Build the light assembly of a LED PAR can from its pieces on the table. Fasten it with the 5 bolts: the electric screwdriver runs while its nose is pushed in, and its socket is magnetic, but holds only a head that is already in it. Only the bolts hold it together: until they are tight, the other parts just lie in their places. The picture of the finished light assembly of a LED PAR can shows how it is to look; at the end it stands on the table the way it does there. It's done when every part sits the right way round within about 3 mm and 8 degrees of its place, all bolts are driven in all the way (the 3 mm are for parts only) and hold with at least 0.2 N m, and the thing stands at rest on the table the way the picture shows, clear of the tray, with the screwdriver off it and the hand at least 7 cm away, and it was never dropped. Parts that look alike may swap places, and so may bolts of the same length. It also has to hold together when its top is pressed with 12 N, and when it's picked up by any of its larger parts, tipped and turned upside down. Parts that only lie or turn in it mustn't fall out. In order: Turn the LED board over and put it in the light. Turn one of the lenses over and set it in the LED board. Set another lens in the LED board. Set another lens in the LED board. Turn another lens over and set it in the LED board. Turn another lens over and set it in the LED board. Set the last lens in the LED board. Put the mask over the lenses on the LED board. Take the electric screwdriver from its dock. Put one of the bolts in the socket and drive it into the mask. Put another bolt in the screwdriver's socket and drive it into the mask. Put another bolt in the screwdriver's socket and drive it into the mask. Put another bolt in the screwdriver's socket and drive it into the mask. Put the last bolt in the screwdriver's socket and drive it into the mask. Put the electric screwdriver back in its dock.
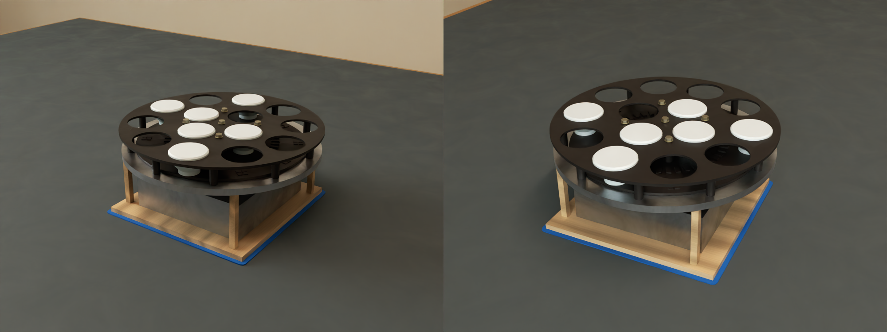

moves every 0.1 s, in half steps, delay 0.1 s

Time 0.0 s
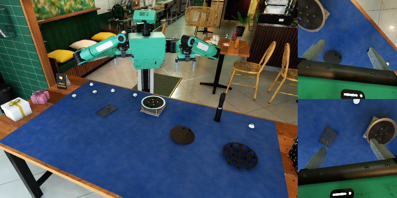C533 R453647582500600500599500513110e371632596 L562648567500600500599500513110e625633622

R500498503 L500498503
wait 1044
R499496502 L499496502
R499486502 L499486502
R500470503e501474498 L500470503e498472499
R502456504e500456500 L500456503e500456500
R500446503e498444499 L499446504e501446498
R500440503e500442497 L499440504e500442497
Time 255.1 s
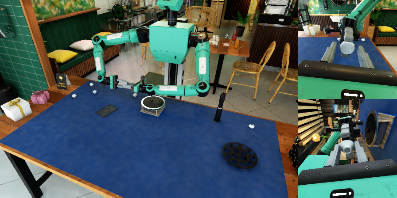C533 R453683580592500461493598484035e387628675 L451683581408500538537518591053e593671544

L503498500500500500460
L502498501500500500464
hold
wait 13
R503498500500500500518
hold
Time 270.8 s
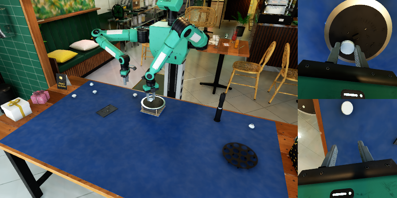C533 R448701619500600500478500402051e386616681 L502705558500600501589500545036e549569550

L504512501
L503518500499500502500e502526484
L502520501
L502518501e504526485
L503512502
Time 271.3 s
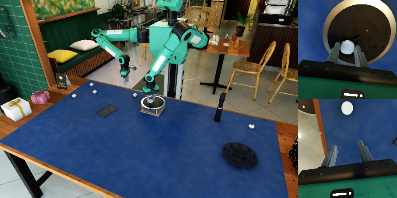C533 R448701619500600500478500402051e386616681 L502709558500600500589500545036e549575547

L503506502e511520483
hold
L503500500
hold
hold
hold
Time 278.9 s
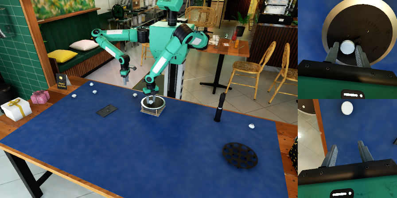C533 R448701619500600500478500402051e386616681 L502710558499600501589500545042e551577544

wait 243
R508494499 L504494501
R514488496 L504486498e515500491
R527490491 L509470489500498500500e539500477
R545500485 L514454476500496500500e567502464
R557520479 L522440459499492502510e594508452
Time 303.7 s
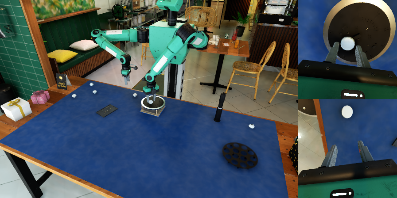C533 R453700617500600500478500402051e386616673 L503704555499600501589500546042e559576541

R559544478 L535434443500490500500e618516446
R555560480 L550436437500488500500e631526448
R548568482 L561442439500488500500e636534458
R534560486 L572450445500486500500e626528473
R519542492 L580458448498486499500e618522484
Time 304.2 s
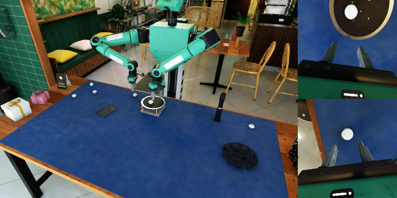C533 R466715611500600500478500402051e389627651 L516689540499600501583501556052e593581529

R507524498 L586466451498488499500e616520493
R503510500 L593472451500488500500
L595478455500488500500e615524507
L598482458501488498500
L601488460501486498500
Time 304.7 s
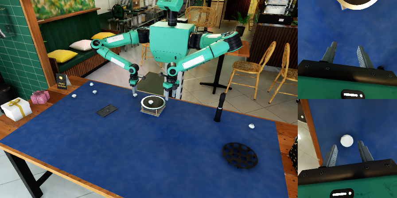C533 R467719611500600500478500402051e390629649 L540682527499600500576501565052e624586531

L601488460498486499500e607532526
L603494464498488499500
L603498467501488498500
L602498469500488500500e593540541
L602498471498486499500
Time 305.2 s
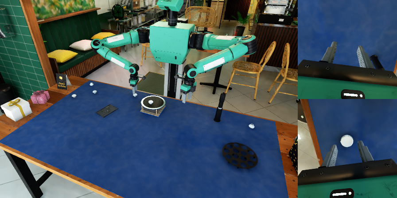C533 R467719611500600500478500402051e390628649 L567681517499600500568501573052e652594540

L605502474498486499500
L602506474498488499500
L604508476501488498500
L604510478501488498500e565538557
L606510480498488499500
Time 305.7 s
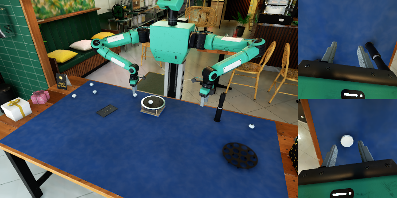C533 R467719611500600500478500402051e390628649 L595683510499600500559500581052e673603556

R500498503 L607512478498486499500
L608514476500486500500
L606518480500488500500
L605522481498488499500
L603524483500488497500
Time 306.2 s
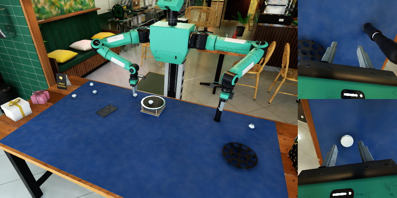C533 R467719611500600500478500402051e390628649 L620687505499600500550501586052e684609568

L604526486500486497500
L602526487498486499500
L602530491500488500500
L603532496500488500500
L601538501498488499500
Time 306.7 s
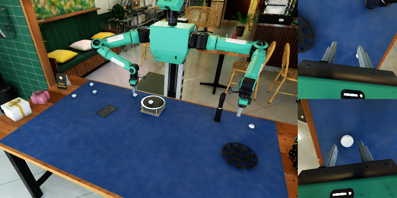C533 R467719611500600500478500402051e390628649 L651696501499600500538500592052e691614581

L595542506498488499500
L590550513498488499500
L582556519498488499500e508510516
L573562527500486500500
L558562533500488500500
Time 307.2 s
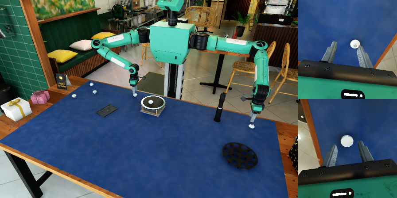C533 R467719611500600500478500402051e390629649 L674710505499600500527500596052e693616587

L545554531498490499500
L530538524498494499500
L517522514500496500500
hold
hold
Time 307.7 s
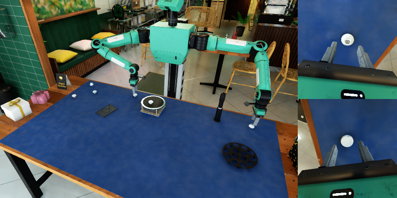C533 R467719611500600500478500402051e390629649 L681720509500600500522500597052e694616588

L498496503
hold
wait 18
R499502502
R499508504
R499518504
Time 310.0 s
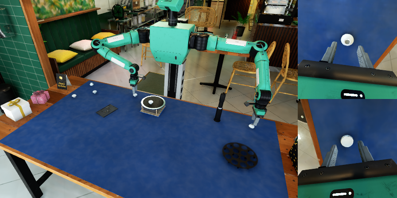C533 R467719611500600500478500402051e390629649 L681720509500600500522500597052e694616588

R499528504
R499532504
R499528504
R498520503
R498514503
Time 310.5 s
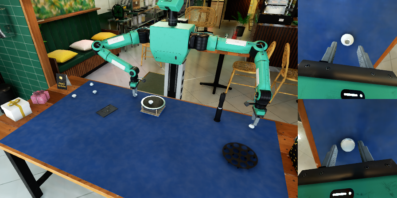C533 R467726611500600500478500402051e391633649 L681720509500600500522500597052e694616588

R499508502
hold
hold
R499498502500500500460
R499498502500500500460
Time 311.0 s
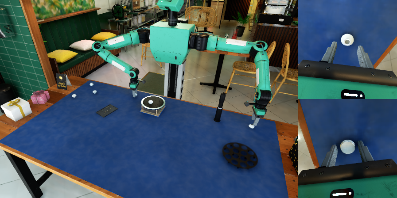C533 R467728611500600500478500402051e391634649 L681720509500600500522500597052e694616588

R499500502500500500460
R499500502500500500490
R500498503500500500490
R500498503500500500490
hold
R499500502
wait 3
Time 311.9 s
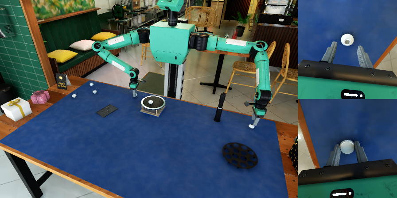C533 R467728611500600500478500402035e391634648 L681720509500600500522500597052e694616588

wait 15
R499492502
R499484502
R502466497e498480493
R507448491
R516434480
R527430470
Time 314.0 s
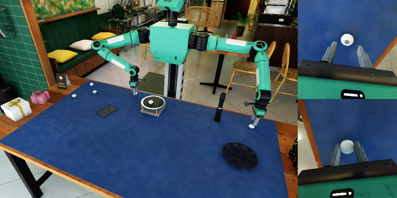C533 R468719610500600500478500402035e391629647 L681720509500600500522500597052e694616588

R536432457
R544438448e524472425
R549446442
R553454440
R554462438
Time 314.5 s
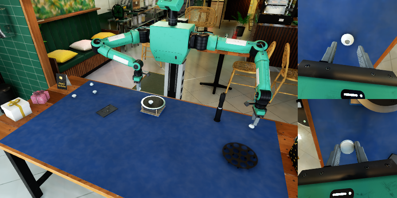C533 R479703596500600500478500402035e397623628 L681720509500600500522500597052e694615587

R554466436
R555472434e548486423
R557478435
R560482435
R558486434
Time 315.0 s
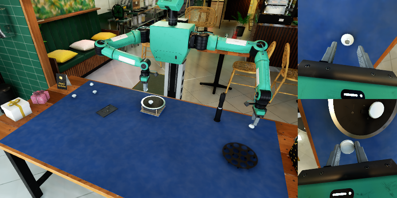C533 R494696579500600501478501402035e411620608 L681720509500600500522500597052e694615588

R558498434
R558512437
R551530446
R541542456
R525540469498500499500
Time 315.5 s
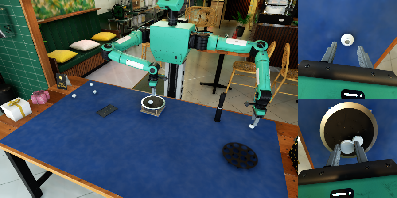C533 R509699562500600501478501402035e426625595 L681720509500600500522500597052e694615588

R514532486
R504518495
hold
hold
R500498503
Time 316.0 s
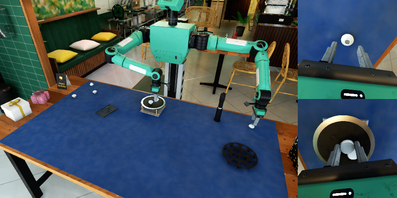C533 R512705558500600500478500402035e428628593 L681720509500600500522500597052e694615588

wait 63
R500500503
R499506504498500499500
R498514503496500499500e501502498
R498520503494500501500
R500520503494500501500
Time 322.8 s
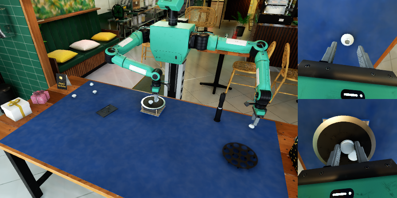C533 R512707558500600498478499402035e428629593 L681720509500600500522500597052e694616588

R500518503
R499512502497500500500
R498506503
R499502504
hold
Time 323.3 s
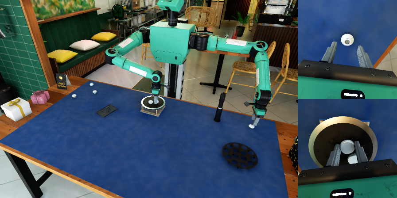C533 R512711559500600496478496403035e429630593 L681720509500600500522500597052e694616588

R499500502
hold
hold
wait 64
R500500503500500500514
R500500503500500500506
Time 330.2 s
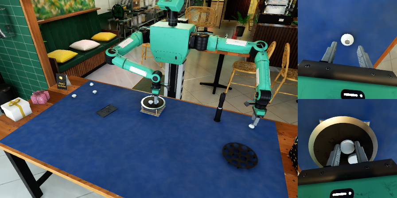C533 R512711559500600496478496403037e429630593 L681720509500600500522500597052e694616588

hold
hold
hold
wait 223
R498494503
R493486505
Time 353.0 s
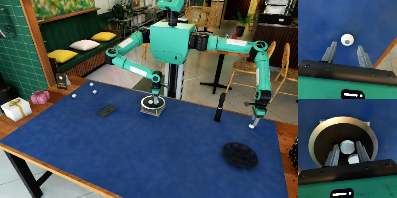C533 R512711559500600496478496403041e429630593 L681720509500600500522500597052e694616588

R481474511498506499500
R462466518498512499510
R441466529501520498500
R422472540501526498500
R409480547501528498500
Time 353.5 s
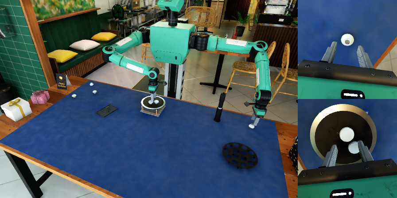C533 R503704563500600496467496405051e417626602 L681720509500600500522500597052e694616588

R404486549501528498500
R404492549503528500500e432484582
R402494549502530501500
R400496548502530501500
R402500549500528500500
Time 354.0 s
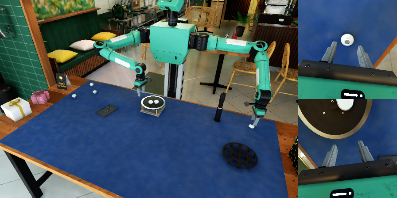C533 R478701575500600497444497417051e398623626 L681720509500600500522500597052e694616588

R403504548501528498500
R403506548501530498500e461488600
R404506546502530501500 Le498500496
R403506548502528501500
R401508547500528500500
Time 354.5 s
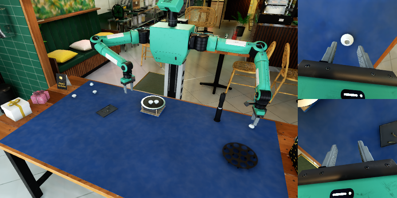C533 R452703587500600497424498435051e388619654 L681720509500600500522500597052e694615588

R399512550501530498500
R400508548501530498500
R404508546502528501500
R404510546502528501500
R404512549500530500500
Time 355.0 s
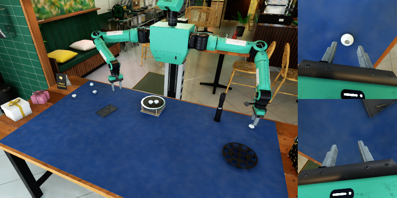C533 R426705599500600498410499457051e386618680 L681720509500600500522500597052e694616588

R403514551500530500500
R404512549502528501500
R406514548502528501500
R406518550500530500500
R403522551500530500500
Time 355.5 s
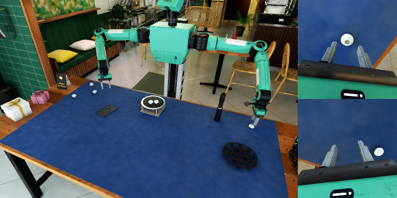C533 R401709612500600499401500483051e389617698 L681720509500600500522500597052e694616588

R404522549502528501500
R409526543502528501500
R417532536500526500500
R436532529500522500500
R458522520499514502500
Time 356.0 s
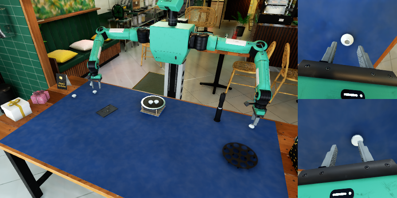C533 R377717623500600500400500509051e390617703 L681720509500600500522500597052e694616588

R480512512500506503500
hold
R500498500500500500500
hold
hold
